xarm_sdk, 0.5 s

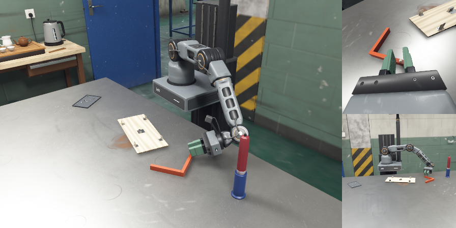R 350 462 809, 83 -48 -28, -50 -87 1, 21. Base. Camera 964 1217 1477, -50 -73 -47, -82 57 -2
arm.set_servo_cartesian([349.9, 462.1, 808.5, 178.8, -73.7, -28.6])
arm.set_gripper_position(186)
base.move(0.0, 0.0, 0.0)

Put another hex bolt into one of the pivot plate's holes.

arm.set_servo_cartesian([359.2, 455.5, 809.9, 179.5, -38.0, -33.3])
